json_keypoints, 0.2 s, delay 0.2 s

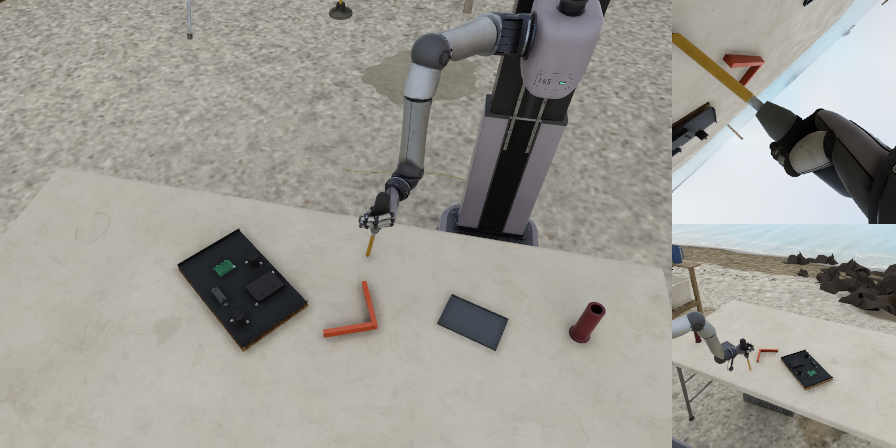R 574 -423 160, 55 -83 -9, 83 56 -3, 0, tips 13 35 100, 18 39 104, 4 34 102, -11 39 102. Base. Camera 1402 -296 1125, -64 -15 -76, -21 98 -1
{"arm": {"points": [507.7, -323.8, 171.4, 565.6, -428.8, 160.5, 582.2, -417.7, 159.8], "thumb": [13.1, 34.6, 100.2], "index": [17.7, 39.5, 104.3], "middle": [3.9, 34.5, 101.6], "ring": [-10.8, 38.6, 102.5]}, "base": [0.0, 0.0, 0.000]}

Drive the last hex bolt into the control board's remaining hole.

{"arm": {"points": [507.9, -323.0, 228.5, 565.7, -428.0, 217.4, 582.3, -416.9, 216.7], "thumb": [15.3, 53.6, 92.0], "index": [14.8, 17.2, 90.9], "middle": [3.9, 30.1, 99.0], "ring": [-10.8, 38.5, 102.5]}, "base": [0.2, 0.0, 0.000]}
